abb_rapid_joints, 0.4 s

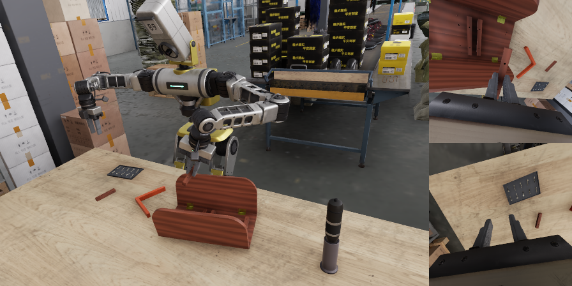R joints 80 84 -72 125 -86 97 42, 331 -345 977, 0 0 -100, 2 100 0, 36. L joints 73 64 -68 99 -79 86 44, 441 267 954, 0 -36 -93, 18 -92 35, 12. Torso joints 395. Base. Camera 1121 797 1462, -76 -48 -43, -49 87 -10
T_ROB_R: MoveAbsJ [80.4,84.0,-72.1,124.5,-86.1,97.3,42.0], vmax, fine, tool0;
T_ROB_R: g_MoveTo 36.3;
T_ROB_L: MoveAbsJ [72.9,64.2,-68.0,99.4,-78.6,86.1,44.2], vmax, fine, tool0;
T_ROB_L: g_MoveTo 12.2;
Set_torso [395.4];
Set_base [0.0,0.0,0.0];

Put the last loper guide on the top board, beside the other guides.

T_ROB_R: MoveAbsJ [80.4,83.9,-72.1,124.5,-86.0,97.3,41.9], vmax, fine, tool0;
T_ROB_L: MoveAbsJ [76.9,63.7,-71.7,93.6,-93.1,95.8,41.8], vmax, fine, tool0;
T_ROB_L: g_MoveTo 0.4;
